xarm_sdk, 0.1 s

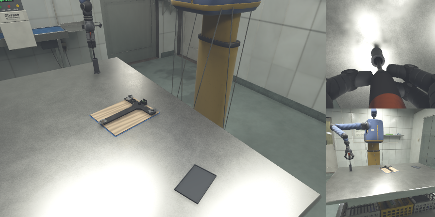R 606 -500 199, 4 8 -100, 34 94 9, 20, tips 0 -23 158, 15 18 160, -15 21 160. Base. Camera 1057 1067 669, -47 -70 -54, -83 56 0
arm.set_servo_cartesian([605.8, -500.2, 199.0, 175.1, 0.4, 159.8])
arm.set_gripper_position(110)
arm.move_thumb(0.0, -22.7, 157.9)
arm.move_index(15.2, 18.4, 160.2)
arm.move_middle(-15.2, 20.6, 160.4)
base.move(0.0, 0.0, 0.0)

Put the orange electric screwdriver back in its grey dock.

arm.set_servo_cartesian([605.5, -499.9, 177.9, 175.1, 0.5, 159.8])
arm.set_gripper_position(26)
arm.move_thumb(0.0, -12.0, 152.7)
arm.move_index(15.2, 10.3, 154.8)
arm.move_middle(-15.2, 11.4, 155.1)
